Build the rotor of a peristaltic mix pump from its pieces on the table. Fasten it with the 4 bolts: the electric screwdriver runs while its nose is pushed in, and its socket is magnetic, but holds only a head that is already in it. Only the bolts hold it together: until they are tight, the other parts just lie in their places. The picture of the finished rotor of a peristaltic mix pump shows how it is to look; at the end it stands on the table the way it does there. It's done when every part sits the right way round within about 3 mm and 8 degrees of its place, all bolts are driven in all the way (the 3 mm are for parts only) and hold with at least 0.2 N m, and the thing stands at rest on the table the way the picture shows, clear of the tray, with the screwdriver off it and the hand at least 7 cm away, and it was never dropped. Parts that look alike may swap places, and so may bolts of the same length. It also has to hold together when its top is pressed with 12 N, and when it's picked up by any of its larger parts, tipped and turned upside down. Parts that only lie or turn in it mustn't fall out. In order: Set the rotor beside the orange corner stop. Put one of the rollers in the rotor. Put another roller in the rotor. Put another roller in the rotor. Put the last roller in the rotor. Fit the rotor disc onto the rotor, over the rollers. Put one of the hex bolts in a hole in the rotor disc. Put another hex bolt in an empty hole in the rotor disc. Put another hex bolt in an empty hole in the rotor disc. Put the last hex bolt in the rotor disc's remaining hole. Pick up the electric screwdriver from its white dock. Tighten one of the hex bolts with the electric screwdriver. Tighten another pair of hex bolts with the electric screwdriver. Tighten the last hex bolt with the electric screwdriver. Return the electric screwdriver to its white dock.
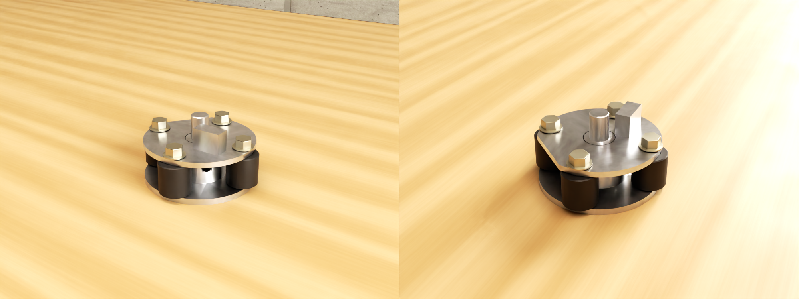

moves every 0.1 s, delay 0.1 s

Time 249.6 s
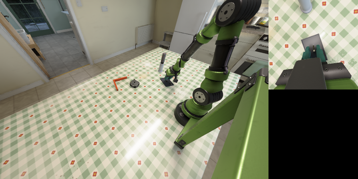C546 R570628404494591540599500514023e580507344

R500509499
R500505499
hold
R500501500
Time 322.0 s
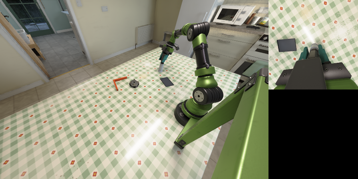C546 R560605443468594487461499592036e575529375

R501486499
R500471500
R499457500
R499453500
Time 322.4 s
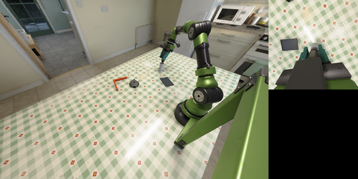C546 R560593442468594487461500592036e576526373

R498456500
R497466500
R496477499
R490487493
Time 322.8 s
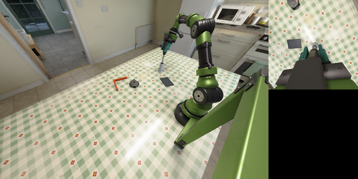C546 R559579442468594487461500592036e577525372

R481493487
R472496481e485487482
R466497477
R461499474
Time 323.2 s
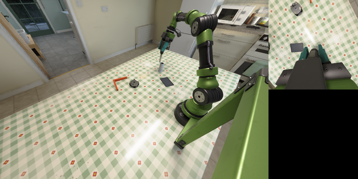C546 R548577434468594487461500592036e572519364

R458501472
R455502470
R456503471
R456504472500499500500
